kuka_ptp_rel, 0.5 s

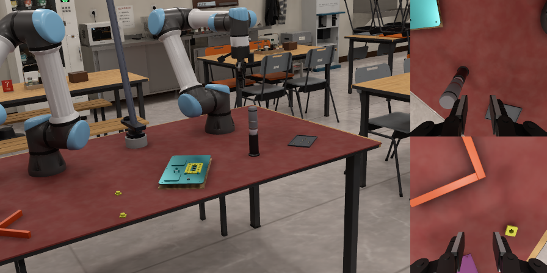R joints -53 8 122 130 90 -74, 447 -705 850, 0 0 -100, 37 -93 -1, 36. L joints -11 -27 118 91 90 -143, 378 346 1055, 1 0 -100, -74 67 -1, 28. Camera 1955 -729 1427, -83 47 -30, 50 86 -6

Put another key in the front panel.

R: PTP_REL {A1 -4.04, A2 7.19, A3 -4.17, A4 3.02, A5 0.20, A6 5.18}
R: GRIP(35.6)
